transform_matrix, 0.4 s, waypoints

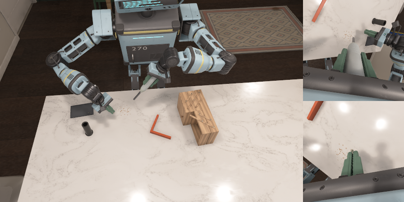R 423 -244 103, 2 42 -91, 60 -73 -33, 2. L 398 -20 302, 1 -55 -84, 0 -84 55, 32. Base. Camera 1159 -60 1166, -60 4 -80, 8 100 -1
right matrix: 0.801 0.599 0.017 0.423 0.539 -0.732 0.418 -0.244 0.262 -0.325 -0.908 0.103; gripper: 0.002
left matrix: 1.000 0.003 0.005 0.398 0.005 -0.838 -0.545 -0.020 0.003 0.545 -0.838 0.302; gripper: 0.032
base: 0.000 0.000 0.000

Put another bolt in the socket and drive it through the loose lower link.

right matrix: 0.303 0.953 0.012 0.404 0.797 -0.261 0.544 -0.179 0.522 -0.156 -0.839 0.127; gripper: 0.000
left matrix: 1.000 0.003 0.005 0.398 0.005 -0.837 -0.547 -0.019 0.003 0.547 -0.837 0.303; gripper: 0.001
